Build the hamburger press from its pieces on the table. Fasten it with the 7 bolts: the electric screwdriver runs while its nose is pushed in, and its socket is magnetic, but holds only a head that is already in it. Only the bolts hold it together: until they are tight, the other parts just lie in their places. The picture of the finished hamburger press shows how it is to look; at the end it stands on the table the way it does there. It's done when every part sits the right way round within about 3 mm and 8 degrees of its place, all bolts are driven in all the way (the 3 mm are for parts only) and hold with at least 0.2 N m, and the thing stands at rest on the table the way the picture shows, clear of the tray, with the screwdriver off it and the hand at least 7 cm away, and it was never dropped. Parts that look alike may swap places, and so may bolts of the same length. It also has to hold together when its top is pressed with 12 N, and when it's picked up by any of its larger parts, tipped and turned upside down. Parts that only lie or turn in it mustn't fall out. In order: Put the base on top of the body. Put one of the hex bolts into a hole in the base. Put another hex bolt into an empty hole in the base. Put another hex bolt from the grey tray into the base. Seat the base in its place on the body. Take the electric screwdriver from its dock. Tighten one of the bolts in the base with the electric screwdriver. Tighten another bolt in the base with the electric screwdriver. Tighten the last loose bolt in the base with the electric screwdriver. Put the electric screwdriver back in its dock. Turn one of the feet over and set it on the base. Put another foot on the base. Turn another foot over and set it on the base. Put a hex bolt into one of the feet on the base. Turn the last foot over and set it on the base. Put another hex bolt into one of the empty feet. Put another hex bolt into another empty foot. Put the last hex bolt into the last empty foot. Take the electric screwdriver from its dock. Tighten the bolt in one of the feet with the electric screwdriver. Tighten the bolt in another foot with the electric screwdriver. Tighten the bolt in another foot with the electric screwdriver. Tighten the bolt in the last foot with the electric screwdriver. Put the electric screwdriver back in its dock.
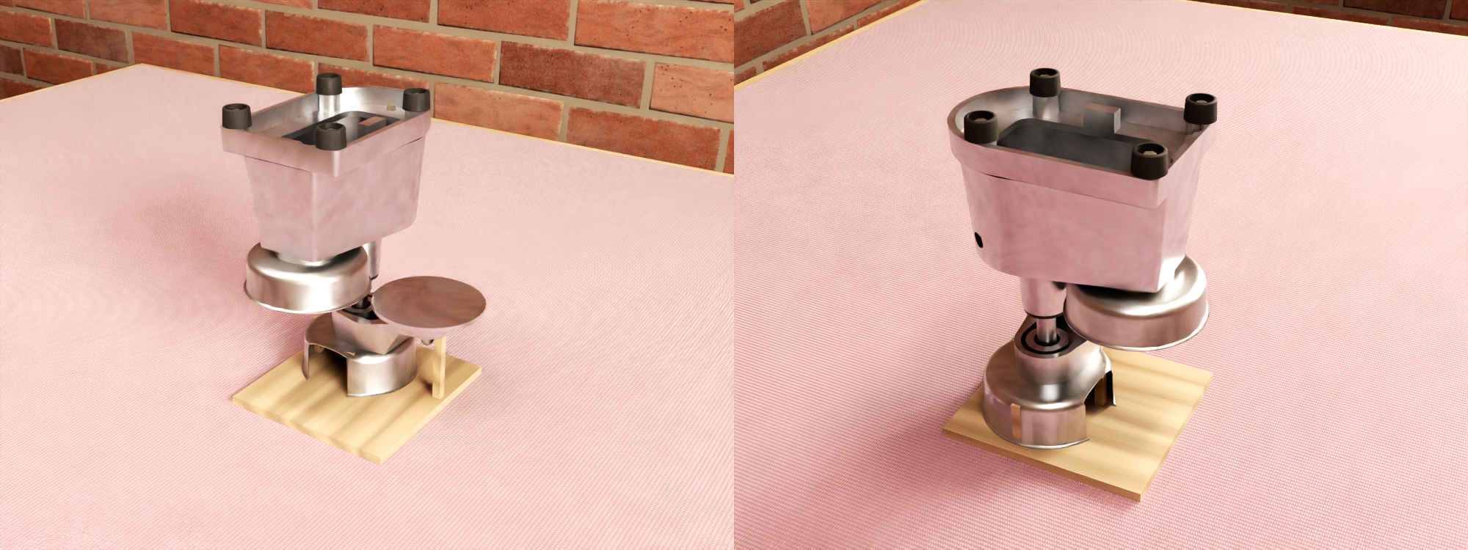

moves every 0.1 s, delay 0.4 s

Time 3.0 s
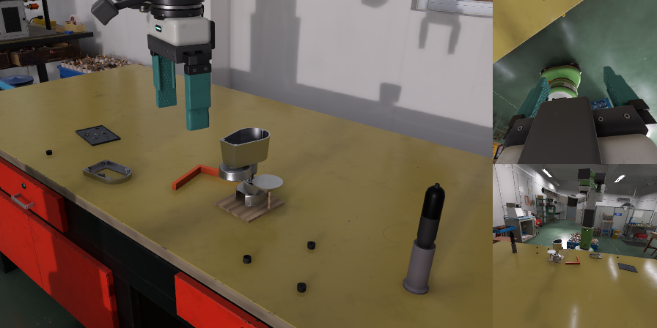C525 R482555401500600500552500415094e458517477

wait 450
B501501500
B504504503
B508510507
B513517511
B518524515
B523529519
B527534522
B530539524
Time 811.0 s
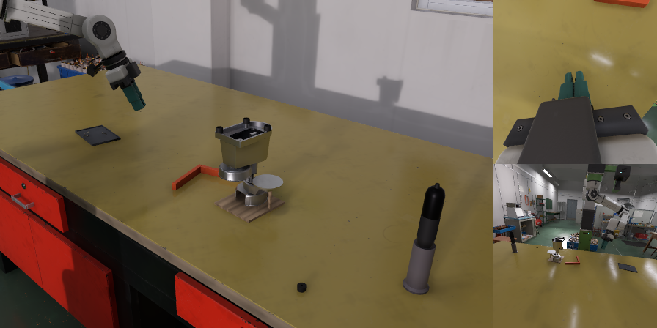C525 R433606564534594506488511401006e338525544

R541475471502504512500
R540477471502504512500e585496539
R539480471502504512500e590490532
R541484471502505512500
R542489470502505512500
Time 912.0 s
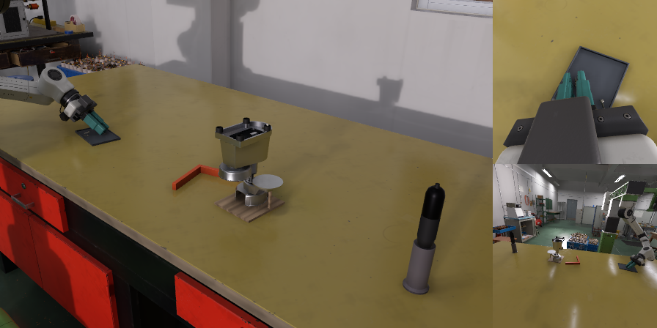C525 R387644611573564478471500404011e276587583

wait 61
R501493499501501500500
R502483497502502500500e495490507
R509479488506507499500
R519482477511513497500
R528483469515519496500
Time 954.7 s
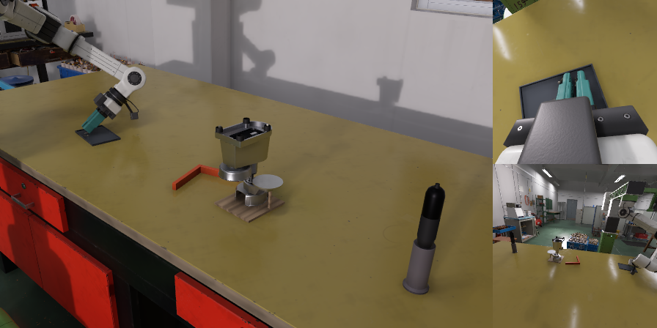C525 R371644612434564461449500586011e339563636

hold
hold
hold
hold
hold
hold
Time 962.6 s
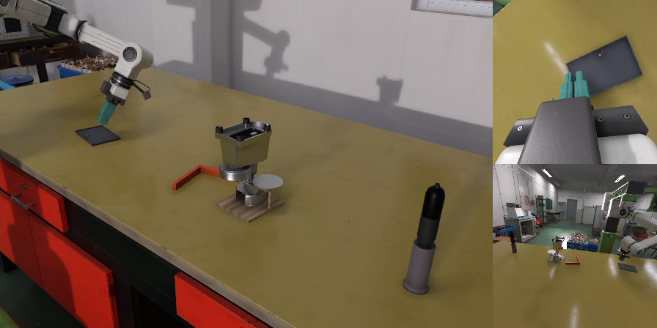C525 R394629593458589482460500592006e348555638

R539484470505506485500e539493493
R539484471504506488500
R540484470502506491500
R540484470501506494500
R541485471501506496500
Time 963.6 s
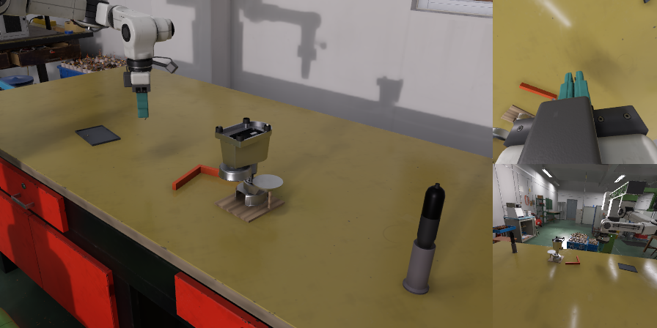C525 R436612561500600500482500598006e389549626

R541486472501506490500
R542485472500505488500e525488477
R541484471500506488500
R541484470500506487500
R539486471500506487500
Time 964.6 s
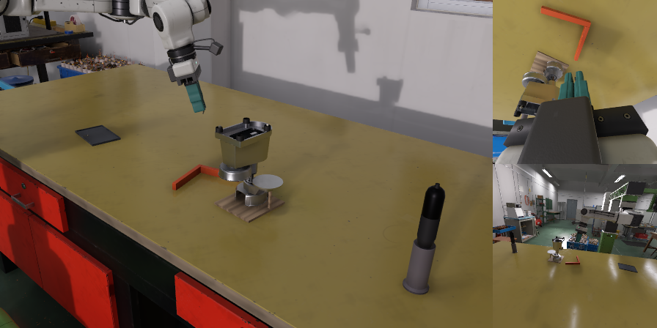C525 R479597531531595498504500600006e418540600

R523503485499503493500
R512509492500501496500
R504507497
hold
hold
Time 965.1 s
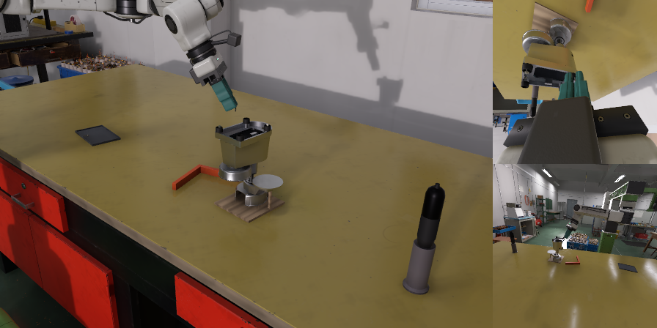C525 R498591517550587493514500599006e424539589

hold
hold
hold
R500500500
hold
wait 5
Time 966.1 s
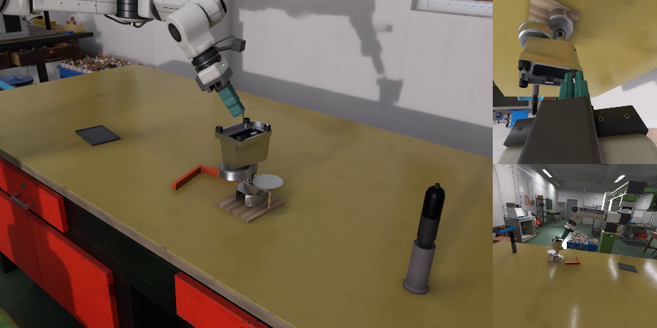C525 R500594515551585493514500599006e424540589

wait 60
R501500500
R504500501
R506501500
R505504500
R502505499
R501504500
hold
R500501500
R499501500
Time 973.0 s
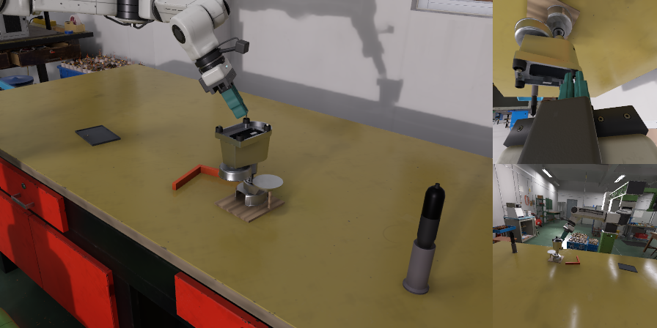C525 R502595516551585493514500599006e425541587

R500501500
R500501500
R500501500
hold
hold
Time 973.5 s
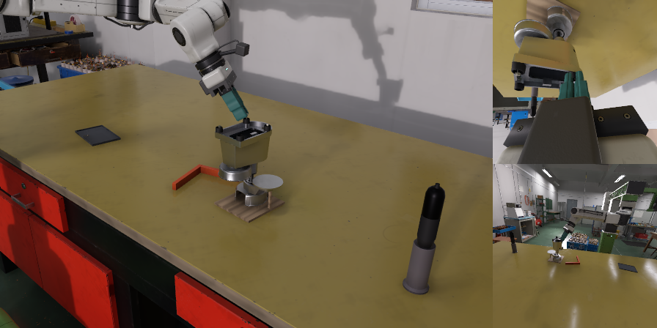C525 R502596516552585493514500599006e425542587

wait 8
R500500500500500500514
R500500500500500500505
hold
hold
hold
hold
hold
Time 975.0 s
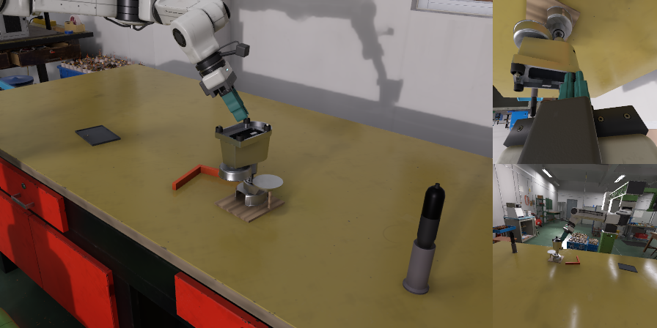C525 R502596516551585493514500599006e425542587

hold
hold
hold
hold
hold
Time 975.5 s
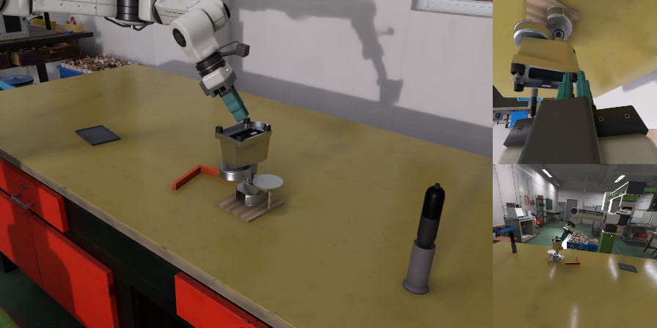C525 R502596516551585493514500599011e425542587

hold
hold
hold
hold
hold
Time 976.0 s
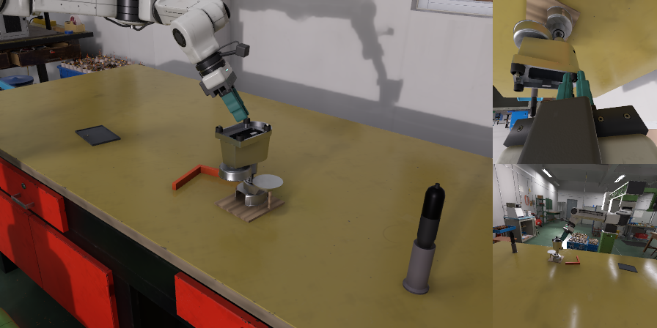C525 R502596516551585493514500599011e425542587

hold
hold
hold
hold
hold
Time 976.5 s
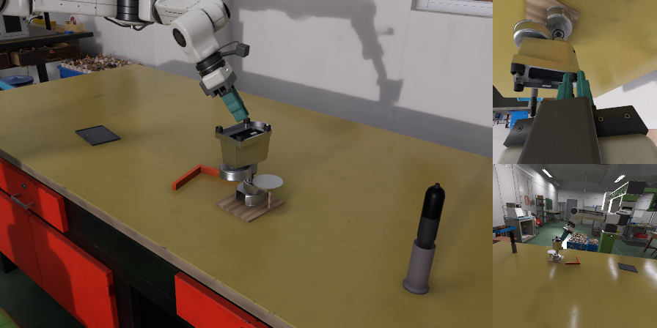C525 R502596516551585493514500599011e425542587

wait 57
R499494500
R499486500
R500478500
R500474500
R500474500e501483501
R500478499
R500487499
hold
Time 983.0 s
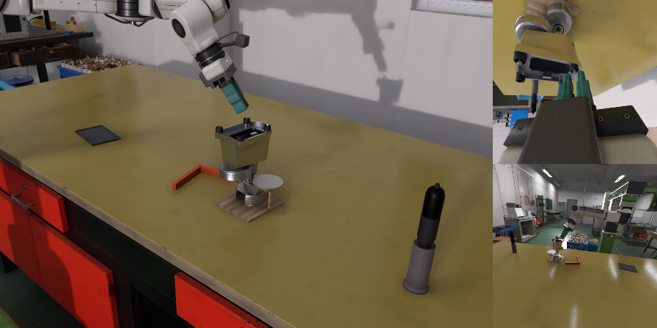C525 R502588516552585493514500599011e425538588

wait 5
R500499500
hold
hold
hold
B500497500
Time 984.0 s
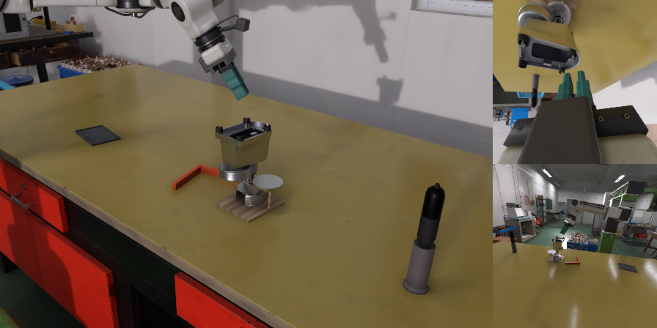C525 R502582516551585493514500599011e425534588

B500492500
B500486500
B500479500
B500472500
B500466499
B500461499
B500456500
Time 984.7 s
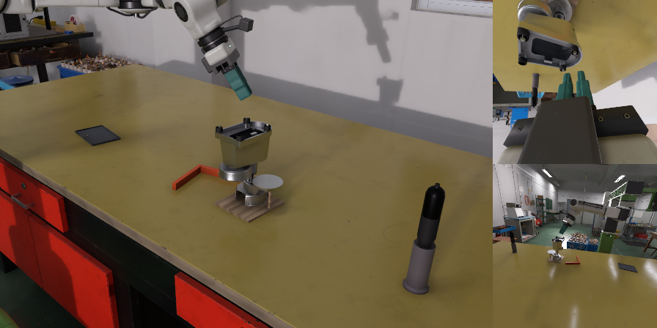C525 R506582512552585493514500599011e430534584

B500451500
R500500500 B500448499
B500445499
B500443500
B500441500
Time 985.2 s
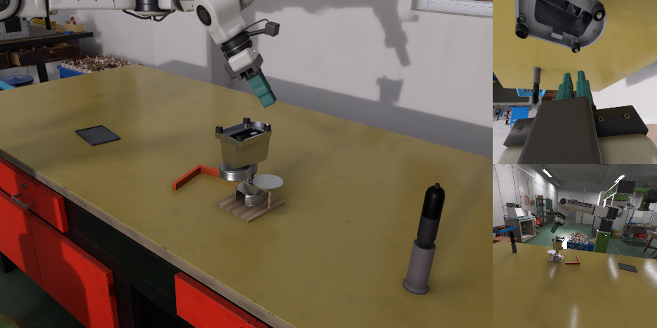C525 R522582498551585493514500599011e447534568

B500440499
B500441499
B500443499
B501444500
B501446500
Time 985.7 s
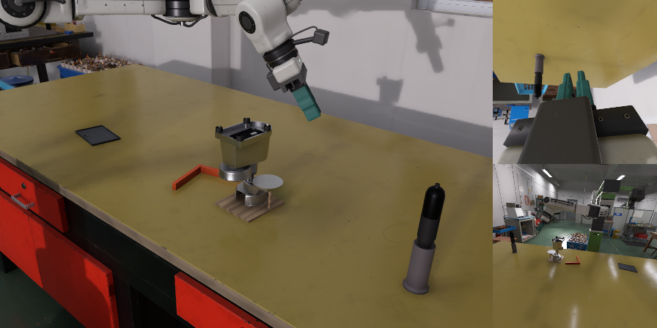C525 R545582476551585493515500599011e471534546

B500450499
B500455499
B500459500
B500464500
B500470499
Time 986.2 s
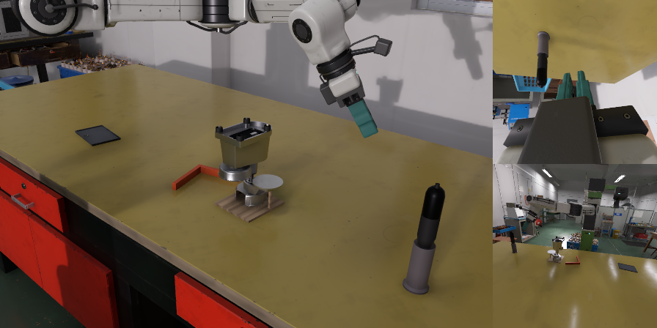C525 R568583455551585493515500599011e494534526

B500476499
B500483500
B500489500
hold
hold
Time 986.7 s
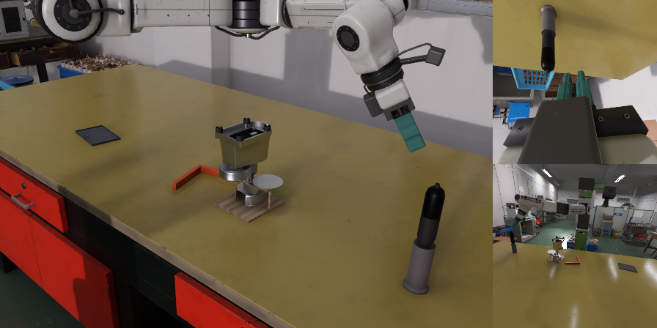C525 R583582441551585492515500599011e507534513

hold
hold
hold
hold
hold
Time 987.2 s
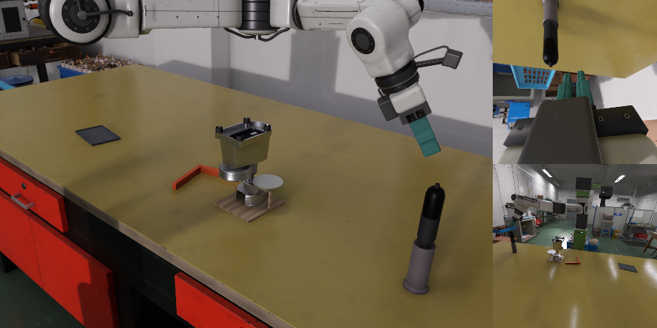C525 R586582439551585492515500599011e510534511

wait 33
R498499505499497501500
R496499514498492502500
R493499525496486503500
R489498533495480504500
R487497540494476506500
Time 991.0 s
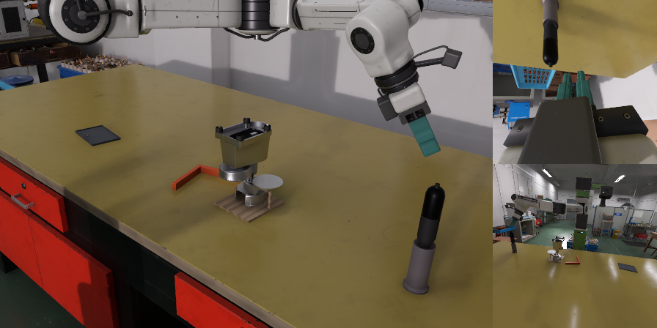C525 R586582439551586493515500599011e509534512

R486497545494473507500
R486497549493471507500e485498523
R485496550493471507500
R485496550493471507500
R485499548493472507500
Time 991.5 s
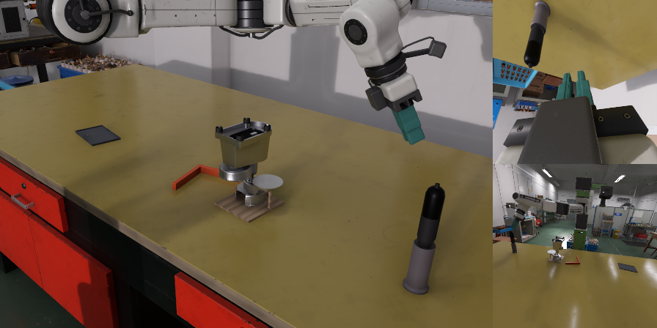C525 R581581455546589501481508598011e504534521

R487496548493472507500
R488495548493471507500e485498518
R488496550494471507500
R487496550494471507500
R486496550493471506500
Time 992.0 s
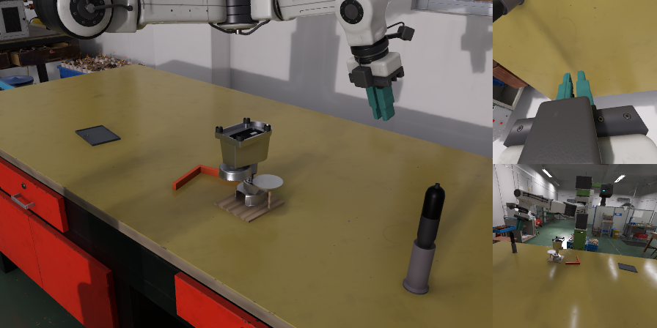C525 R573580481531595509433514573011e495535533

R484497550493471506500
R482498550494471506500e481500517
R480500549494471505500
R478502548495470504500
R476503546495469504500
